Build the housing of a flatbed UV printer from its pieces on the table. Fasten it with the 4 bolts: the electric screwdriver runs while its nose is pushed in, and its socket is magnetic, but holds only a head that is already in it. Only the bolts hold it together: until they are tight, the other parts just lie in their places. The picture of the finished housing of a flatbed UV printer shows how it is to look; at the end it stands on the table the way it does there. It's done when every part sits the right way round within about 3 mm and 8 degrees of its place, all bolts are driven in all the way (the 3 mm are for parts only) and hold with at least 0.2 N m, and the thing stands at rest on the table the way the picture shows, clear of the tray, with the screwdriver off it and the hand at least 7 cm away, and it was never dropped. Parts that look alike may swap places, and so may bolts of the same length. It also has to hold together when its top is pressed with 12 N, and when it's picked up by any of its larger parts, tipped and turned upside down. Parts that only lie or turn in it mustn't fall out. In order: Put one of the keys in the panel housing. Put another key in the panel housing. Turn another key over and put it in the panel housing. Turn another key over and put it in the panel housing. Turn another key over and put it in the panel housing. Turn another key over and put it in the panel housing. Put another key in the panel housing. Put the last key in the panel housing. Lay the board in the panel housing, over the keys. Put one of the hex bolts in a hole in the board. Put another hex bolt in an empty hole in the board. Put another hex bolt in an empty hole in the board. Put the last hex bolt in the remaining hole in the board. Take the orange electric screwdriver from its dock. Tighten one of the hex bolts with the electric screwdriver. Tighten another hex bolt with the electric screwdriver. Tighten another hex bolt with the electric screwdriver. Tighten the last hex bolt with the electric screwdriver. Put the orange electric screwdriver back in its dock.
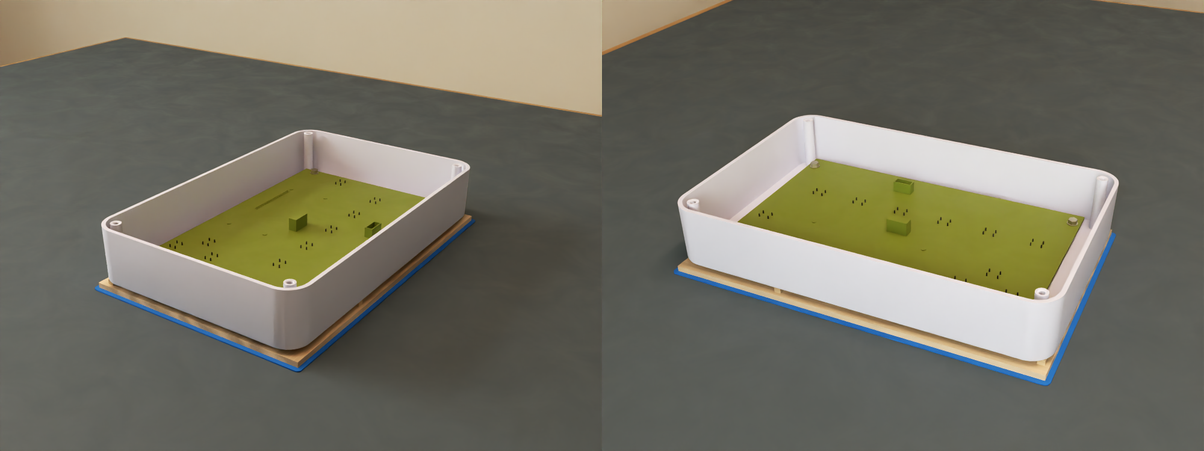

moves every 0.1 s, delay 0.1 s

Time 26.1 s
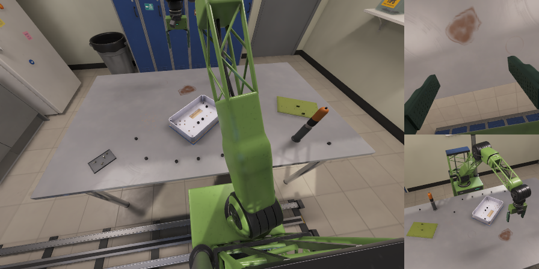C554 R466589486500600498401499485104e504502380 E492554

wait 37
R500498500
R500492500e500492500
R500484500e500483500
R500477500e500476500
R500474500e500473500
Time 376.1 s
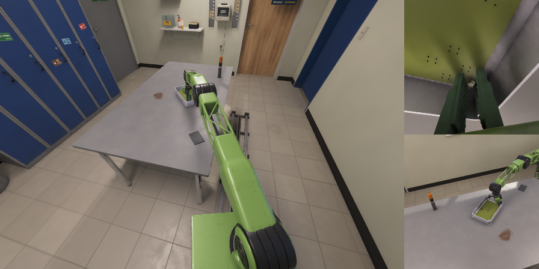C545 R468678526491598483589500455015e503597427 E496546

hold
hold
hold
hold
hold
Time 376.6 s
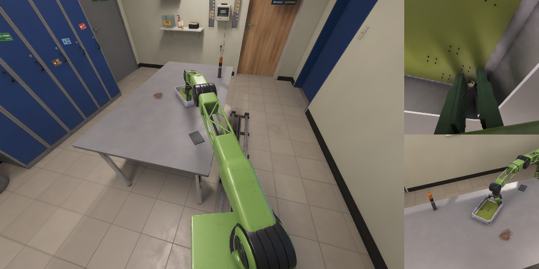C545 R468678526491598483589500455015e503597427 E496546

hold
hold
hold
hold
hold
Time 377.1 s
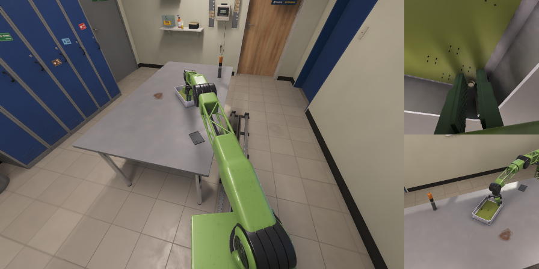C545 R468678526491598483589500455015e503597427 E496546

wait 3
R500500500
R500499500
R500496500
R499492501
R499487501500501500500
R500482500
R501476500502504499500
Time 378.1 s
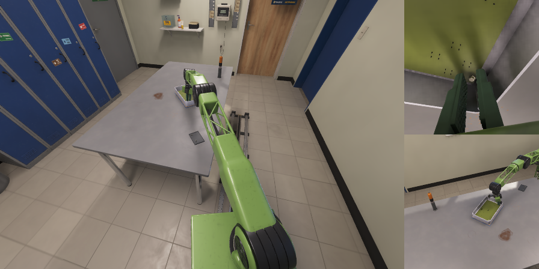C545 R468675527491598483589500454015e503597427 E496546

R503472502504508498500
R505471502505511497515
R508473503506514496500
R510480502507516495500
R511488500507517494500
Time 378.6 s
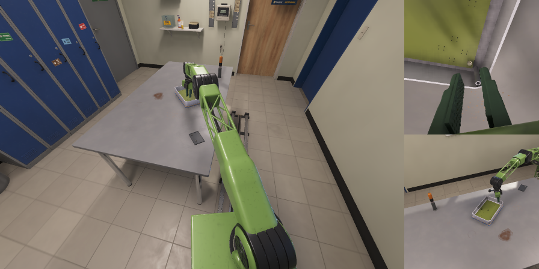C545 R470661527493599491581500441031e504580423 E496546

R513498499506516494500
R515505498506516494500
R517507497506516493500
R517508494505516493500
R518508491505517492500
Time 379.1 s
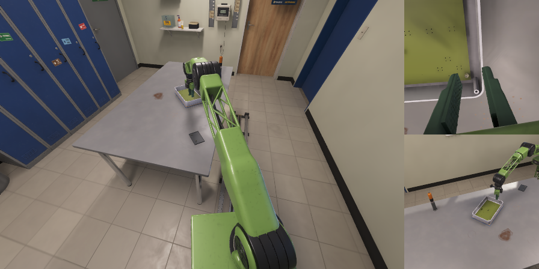C545 R478660527504600503559500419030e505565417 E496546

R521507489504517492500
R521505487504516492500
R523506486503516492500
R522506483503516491500
R521506481502517491500
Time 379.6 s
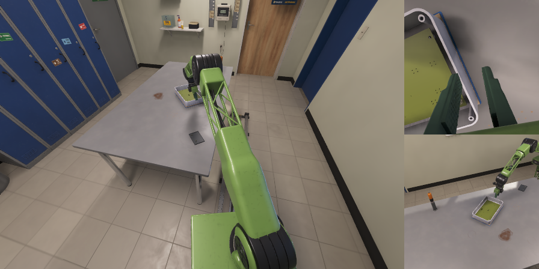C545 R489664520519598506532500405030e505556414 E496546

R520505478501517491500
R521504476500516491500
R521502473500516491500
R519501471500516491500
R517502469499517491500
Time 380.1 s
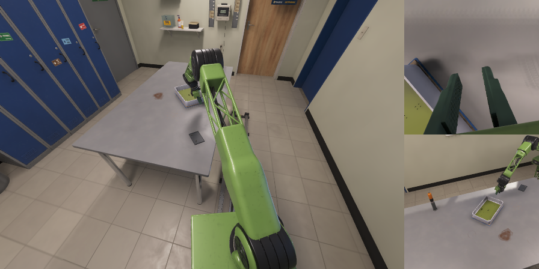C545 R500666508536593500501500400030e505550411 E496546

R516502467499517492500
R515502466498517492500
R514501465497516491500
R512501464496516491500
R511500462496517492500
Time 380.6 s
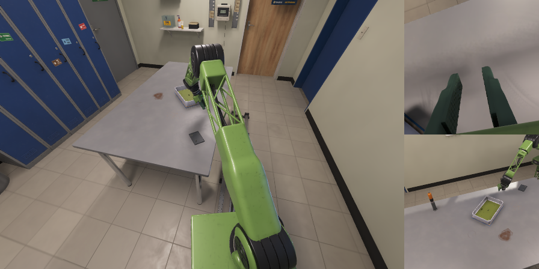C545 R509667491548587486471500404030e505546408 E496546

R508500460496517493500
R505500458495517493500
R502498457495517492500
R500497458494517493500
R497496458493517494500
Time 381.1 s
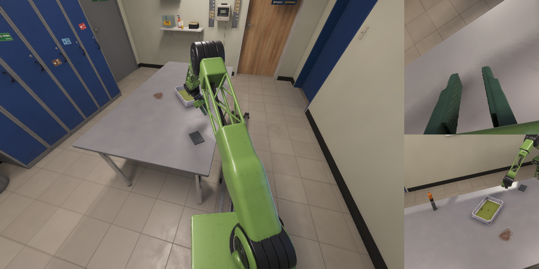C545 R513667469552578465443500418030e505543406 E496546

R494495457493517494500
R491495456493517494500
R490495456493517495500
R489496458492517495500
R486495460492517496500
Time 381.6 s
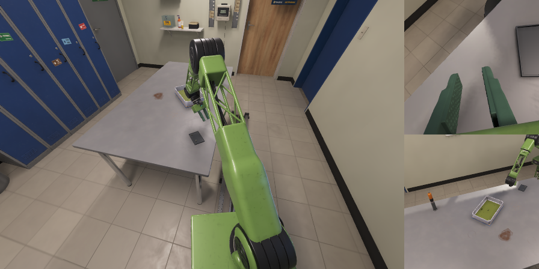C545 R510664446546567442421500438030e505540404 E496546

R482499462491517497500
R479504462491517497500
R476514463491518497500
R474523465491518498500
R475524468491517499500
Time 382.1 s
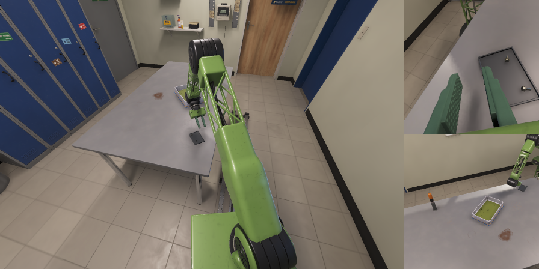C545 R501665426529554421406500465030e503542405 E496546

R475518472492515499500
R480508479494512500500
R487502489496508500500
R494500495
hold
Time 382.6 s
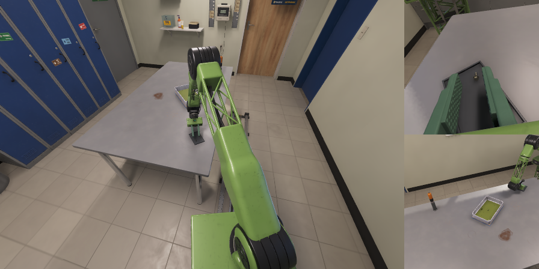C545 R490673413511543410401500488030e502549409 E496546

hold
hold
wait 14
R500500500500500500485
R500501498500501500500
R501503495500502500500
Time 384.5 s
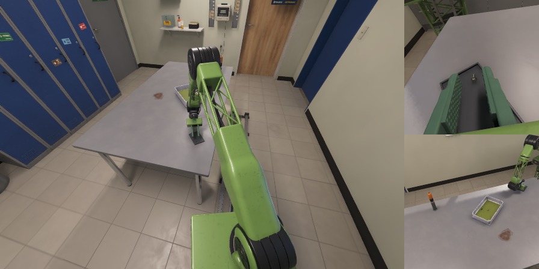C545 R490673413510543410401499489030e502549409 E496546

R501505491500503501500
R501506488500504501500
R501506490500504500500
R500505496
R500504499
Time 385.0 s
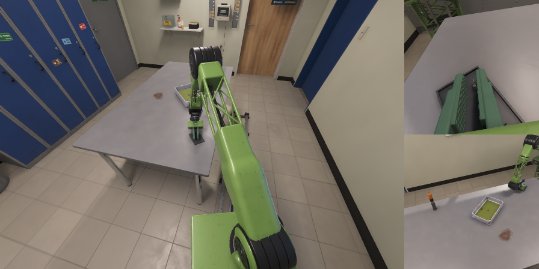C545 R490675408505543410400499494015e503548409 E496546

R500504500
R500505500
R500505500
R500503500
hold
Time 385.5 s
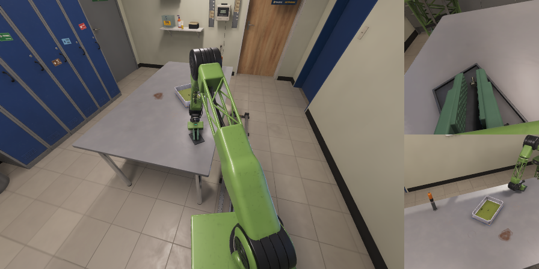C545 R490678408504543410400499495015e503550410 E496546

R500501500
R500500500500500500485
R500500500
hold
hold
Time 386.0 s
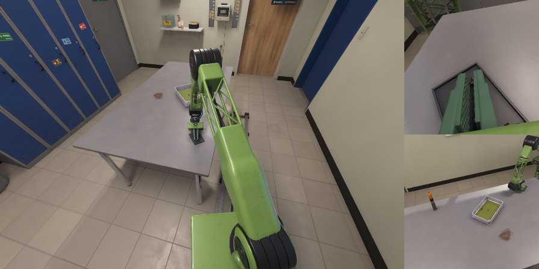C545 R490678408504543410400499495009e503550410 E496546

hold
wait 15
R500499501
R500494503501501500500
R499490508502503500500
R497490518506506500500
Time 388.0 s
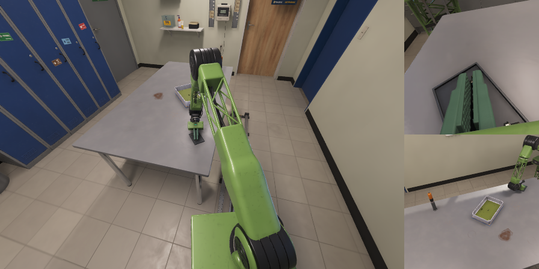C545 R490677409504543410400499495007e504550410 E496546

R495494528509510500500
R495494536511513500500
R495496540512514499500
R494497542512514499500
R495497542513514498500
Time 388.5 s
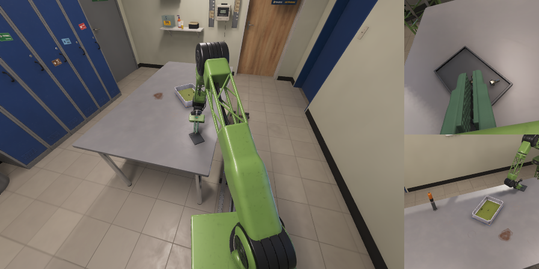C545 R488673424489557418401499513007e511544408 E496546

R497497543513515497500
R497497544513515497500
R497497543512514496500
R498496543512514495500
R499496543512514494500
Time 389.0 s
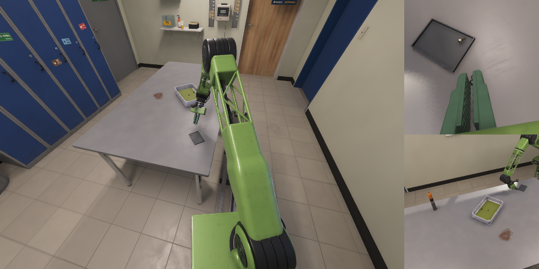C545 R486672446474574438407499538007e517541408 E496546

R500496544512514494500
R500496544512514494500
R500496544511515493500
R501496545511515492500
R503496546510514492500
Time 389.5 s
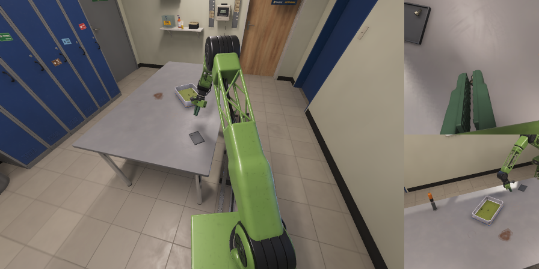C545 R486669469470587461420500560007e520539407 E496546

R505495545510514491500
R505496545510514491500
R505495544509514490500
R505495544508514490500
R505496544508514489500
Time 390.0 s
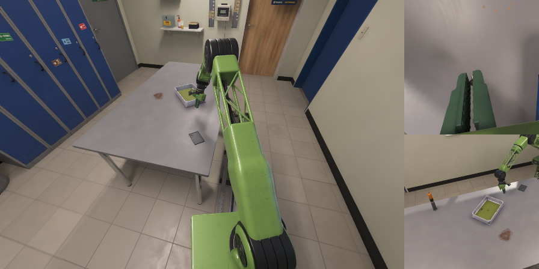C545 R488667493478596483438500578007e519542409 E496546

R507496544508514489500
R508497544507514489500
R509496543506514488500
R509496543506514488500
R509497543505514488500
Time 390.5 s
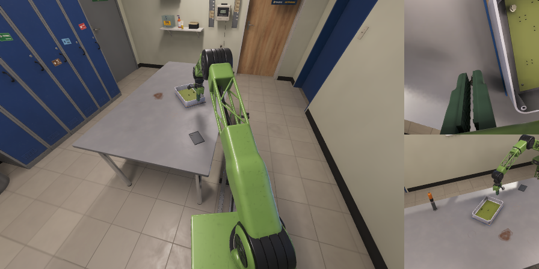C545 R491664516495600498460500592007e515553414 E496546

R511500542504513488500
R510504540503512489500
R509517532502511490500
R507531524502508492500
R504531515502504495500
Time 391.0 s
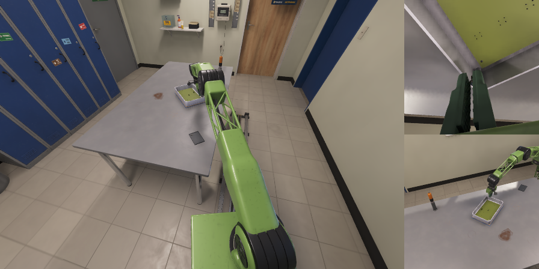C545 R496665536515599502482500598007e511580425 E496546

R501518506501502498500
R500506501
R499504500
R500502500
hold
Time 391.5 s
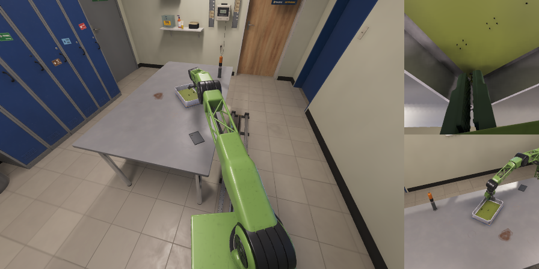C545 R497675540519598503486500599007e510593427 E496546

hold
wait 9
R499501499
R498502498
R499502499
R500502500
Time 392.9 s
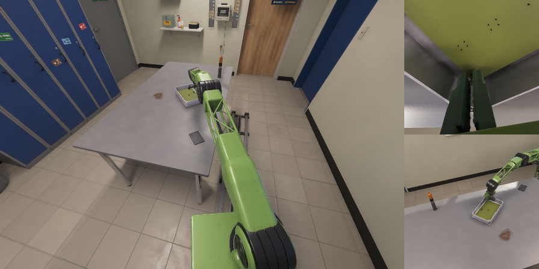C545 R497675540519598503486500599007e510593427 E496546

R500502500
R499501500
R500501500
hold
hold
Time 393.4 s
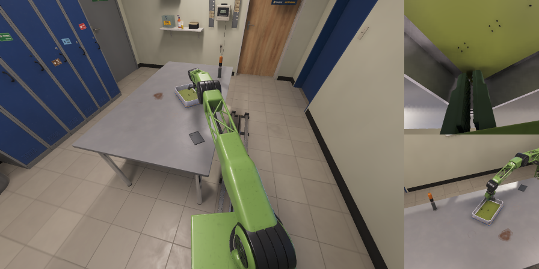C545 R497676540519598503486500599007e509593427 E496546

R500501500
hold
R500501500
R500501500
R500502500
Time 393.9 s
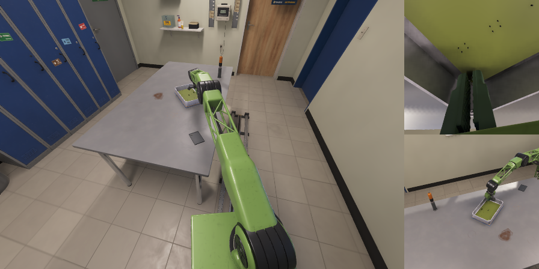C545 R497676540519598503486500599007e510593427 E496546

R500502500
R500502499
hold
R500501500
hold
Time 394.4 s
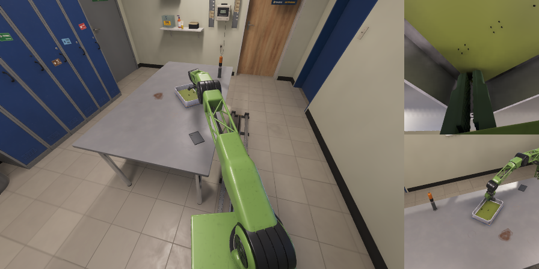C545 R497677540519598503486500599007e510593427 E496546

R500502500
hold
hold
hold
hold
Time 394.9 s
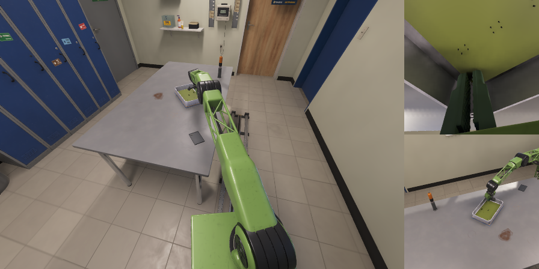C545 R497677540519598503486500599007e510593428 E496546

hold
hold
hold
hold
hold
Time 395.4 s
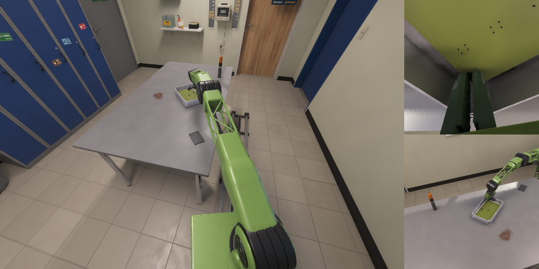C545 R497677540519598503486500599007e509593428 E496546

hold
hold
R500501500
R500500500500500500514
R500500500500500500509
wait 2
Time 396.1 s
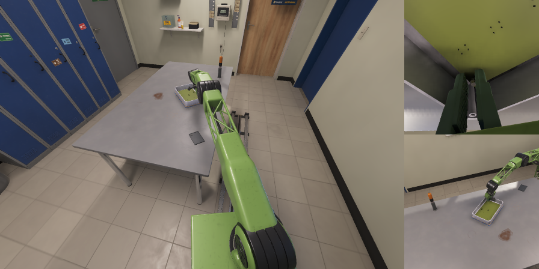C545 R497677540519598503486500599016e509593427 E496546

hold
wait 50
R500499500
R500497500
R500494500
R500489501
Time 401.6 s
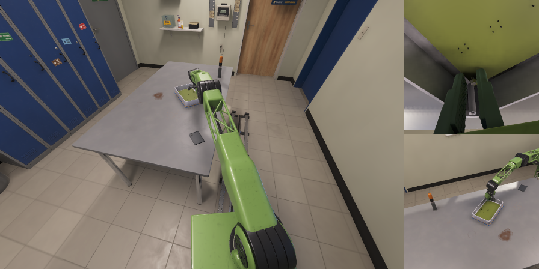C545 R497676540519598503486500599016e510593427 E496546

R499479499
R498466495500500502500
R496463486499500505500
R494474476498500508500
R491486469498500510514
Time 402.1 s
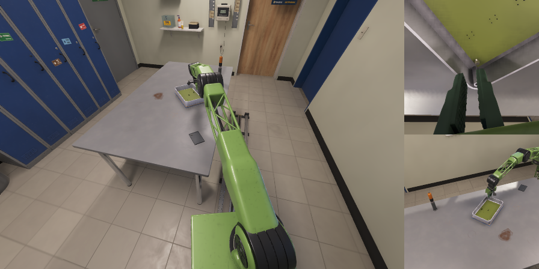C545 R496662536514599502486500599016e510581425 E496546

R490494462498500513500
R489500456498500515500
R489504451498500516500
R489505447497500517500
R489506445497500518500
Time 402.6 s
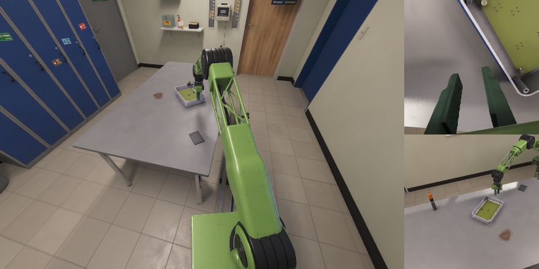C545 R490661513490599500486499599030e516551413 E496546

R488507446497500519500
R488508446497500519500
R490508445497500519500
R492506444497500518500
R494504445497500518500
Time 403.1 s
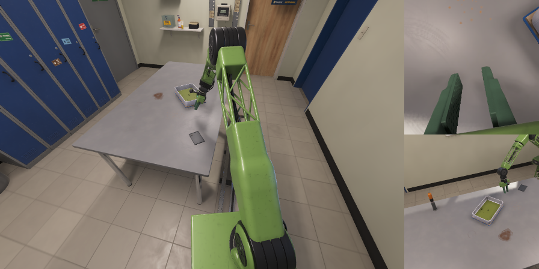C545 R484665484458591496487498599030e523532403 E496546

R494504446497500519500
R495504446496500519500
R497504446497499519500
R497505445497499519500
R498505446497500519500
